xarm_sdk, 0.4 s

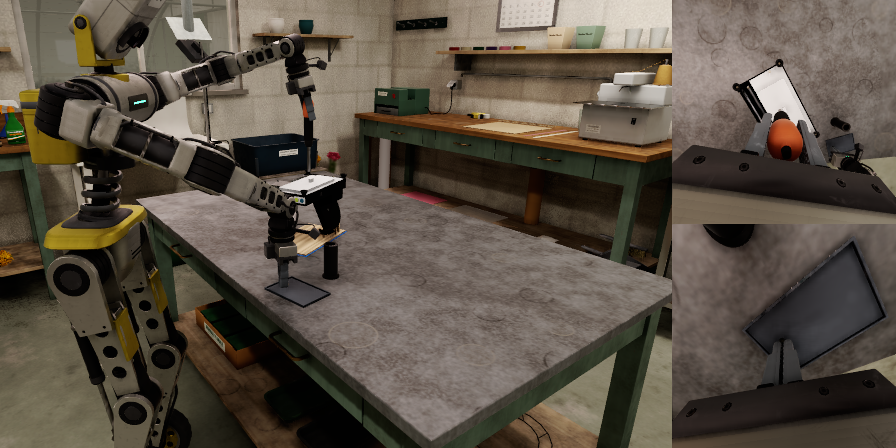R 439 -17 775, -1 0 -100, 37 -93 -1, 2. L 499 348 1165, 24 8 -97, 33 -94 0, 34. Base. Camera 567 -1196 1336, 1 95 -32, 100 -1 0
right.set_servo_cartesian([438.9, -17.0, 775.1, -179.7, 0.4, 21.5])
right.set_gripper_position(14)
left.set_servo_cartesian([499.2, 347.8, 1164.7, 179.9, -14.6, 19.2])
left.set_gripper_position(263)
base.move(0.0, 0.0, 0.0)

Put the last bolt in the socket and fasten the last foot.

right.set_servo_cartesian([439.0, -17.0, 774.1, -179.6, 0.4, 21.5])
right.set_gripper_position(0)
left.set_servo_cartesian([557.5, 409.8, 1154.6, 180.0, -14.9, 19.2])
left.set_gripper_position(186)
